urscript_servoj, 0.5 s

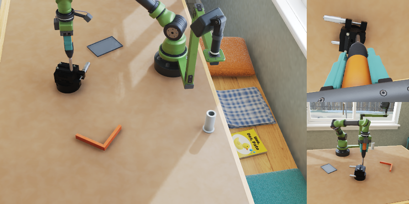R joints 27 52 87 72 -95 122 6, 457 121 248, 0 0 -100, 1 100 0, 36. Camera 364 1585 1354, -13 -70 -70, -99 14 4
servoj([0.4704, 0.9122, 1.5178, 1.2614, -1.6590, 2.1208, 0.0975])
rq_move(158)

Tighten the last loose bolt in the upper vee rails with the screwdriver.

servoj([0.4704, 0.9227, 1.5175, 1.2704, -1.6601, 2.1093, 0.1088])
rq_move(185)
